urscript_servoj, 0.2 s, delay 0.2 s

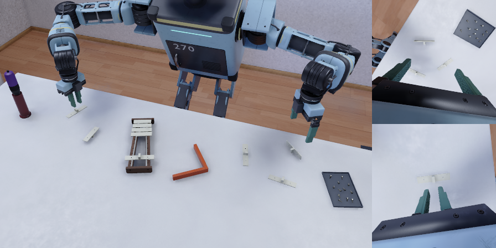R joints 106 77 -85 112 -96 83 -42, 439 -420 62, 0 0 -100, -97 23 0, 22. L joints 83 79 -37 107 88 -107 -36, 430 480 182, 0 -1 -100, 87 50 -1, 110. Torso joints 361. Base. Camera 1373 397 965, -70 -25 -67, -33 94 0
servoj([1.8554, 1.3430, -1.4789, 1.9495, -1.6762, 1.4554, -0.7247]) # right
rq_move(204) # right
servoj([1.4473, 1.3841, -0.6513, 1.8694, 1.5436, -1.8642, -0.6205]) # left
rq_move(0) # left
set_torso([0.361])
set_base([0.000, 0.000, 0.0000])

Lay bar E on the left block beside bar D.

servoj([1.7990, 1.3715, -1.4965, 1.9271, -1.7014, 1.3906, -0.6765]) # right
servoj([1.4472, 1.3845, -0.6514, 1.8706, 1.5433, -1.8648, -0.6198]) # left
